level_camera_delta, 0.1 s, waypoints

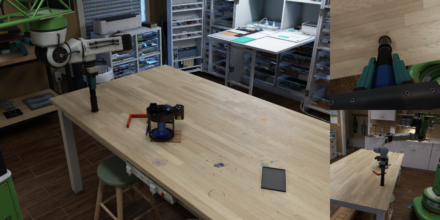R -442 735 1827, 0 100 0, 62 0 -79, 33. Base. Camera 896, -1 44 90, 100 2 0

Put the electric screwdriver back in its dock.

R500500500500501500515 B500500500
